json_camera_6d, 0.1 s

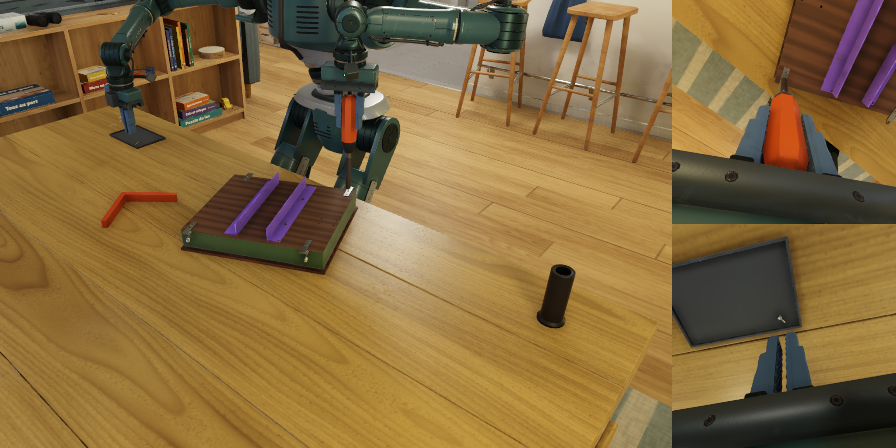R -580 -269 1590, 0 85 53, 77 33 -54, 6. L 28 -217 1197, 0 85 52, -98 -12 18, 31. Base. Camera 661, 0 -85 -52
{"right": {"position": [-0.580, -0.269, 1.590], "rotation": [0.634, -0.407, 0.657, 0.773, 0.334, -0.539], "gripper": 0.006}, "left": {"position": [0.028, -0.217, 1.197], "rotation": [-0.218, 0.511, -0.832, -0.976, -0.116, 0.185], "gripper": 0.031}, "base": [0.000, 0.000, 0.000]}

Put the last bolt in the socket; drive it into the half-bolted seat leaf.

{"right": {"position": [-0.580, -0.269, 1.590], "rotation": [0.634, -0.406, 0.657, 0.773, 0.334, -0.539], "gripper": 0.008}, "left": {"position": [0.028, -0.216, 1.197], "rotation": [-0.219, 0.511, -0.831, -0.976, -0.116, 0.185], "gripper": 0.001}, "base": [0.000, 0.000, 0.000]}
